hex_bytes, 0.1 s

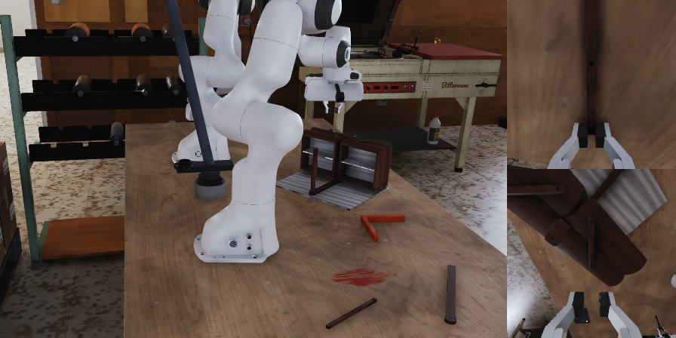R 290 435 1818, 1 100 1, -100 1 -7, 17. L -197 660 2384, 0 100 -1, -85 0 -53, 8. Camera 674, 1 34 94, 100 -3 0

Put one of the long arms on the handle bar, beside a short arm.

80E80480080280080FC988018007F2800800800FEE
